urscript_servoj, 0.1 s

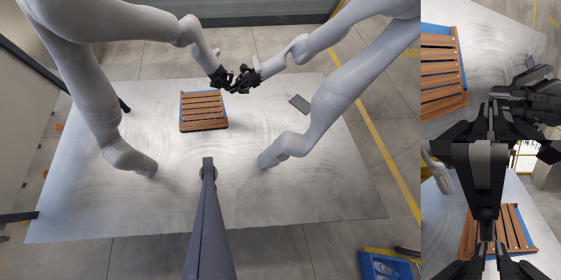R joints -20 24 -13 121 -54 59 137, 401 -157 218, 0 77 -64, 100 -1 0, 16. L joints 40 25 1 98 -38 42 -14, 396 -119 238, -1 -53 -85, 0 -85 53, 5. Camera -104 -3 800, 36 -2 -93, -6 -100 0
servoj([-0.3529, 0.4174, -0.2189, 2.1199, -0.9465, 1.0349, 2.3972]) # right
rq_move(208) # right
servoj([0.7061, 0.4317, 0.0128, 1.7089, -0.6673, 0.7358, -0.2517]) # left
rq_move(241) # left

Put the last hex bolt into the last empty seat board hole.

rq_move(205) # right
servoj([0.7051, 0.4318, 0.0128, 1.7095, -0.6678, 0.7355, -0.2511]) # left
rq_move(255) # left
